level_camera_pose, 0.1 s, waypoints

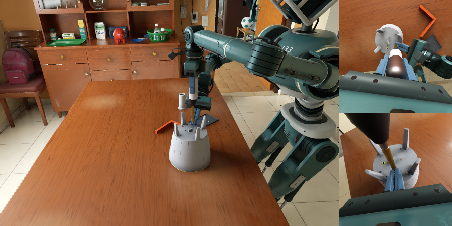R 90 560 932, -28 63 -72, -93 -1 36, 2. L 85 395 920, 1 100 0, 35 0 94, 36. Base. Camera 716, -1 48 88, 100 3 0
R523640483472563428407499536002 L521599480501600500535500594036 B500500500

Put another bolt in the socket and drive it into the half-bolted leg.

R523641483472564428407500536000 L521600480501600500535499594000
